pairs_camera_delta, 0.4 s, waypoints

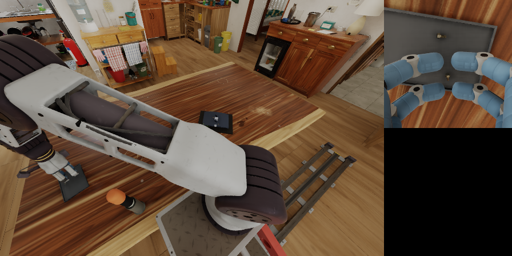R -564 213 590, -6 71 70, -81 -45 38, 7, tips 18 -11 131, 18 11 130, -18 12 131, -18 -12 130. Base. Head -34 50. Camera 1377, 0 -64 -77

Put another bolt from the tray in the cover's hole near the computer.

position x=-1 y=+18 z=+15 rotation rx=-1.0 ry=+0.0 rz=+1.4 grip=+1 thumb thumb_x=+0 thumb_y=+0 thumb_z=-1 index index_x=+0 index_y=+1 index_z=+0 middle middle_x=+0 middle_y=+0 middle_z=-1 ring ring_x=+0 ring_y=+0 ring_z=+0
